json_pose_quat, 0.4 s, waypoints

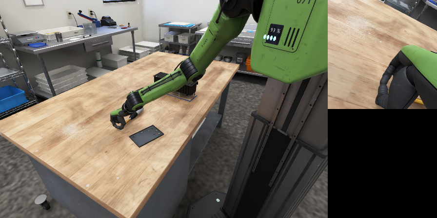R 401 -529 14, 16 2 -99, 40 -91 4, 0, tips 17 38 106, 19 51 108, 6 45 64, -10 42 57. Base. Camera 536 238 606, -40 -74 -54, -88 47 0
{"arm": {"position": [0.401, -0.529, 0.014], "rotation": [0.004, 0.975, 0.206, 0.081], "gripper": 0.000, "thumb": [0.017, 0.038, 0.106], "index": [0.019, 0.051, 0.108], "middle": [0.006, 0.045, 0.064], "ring": [-0.010, 0.042, 0.057]}, "base": [0.000, 0.000, 0.000]}

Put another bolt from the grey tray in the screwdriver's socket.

{"arm": {"position": [0.403, -0.527, 0.003], "rotation": [0.001, 0.974, 0.211, 0.081], "thumb": [0.018, 0.040, 0.105], "index": [0.020, 0.046, 0.104], "middle": [0.006, 0.044, 0.065]}}
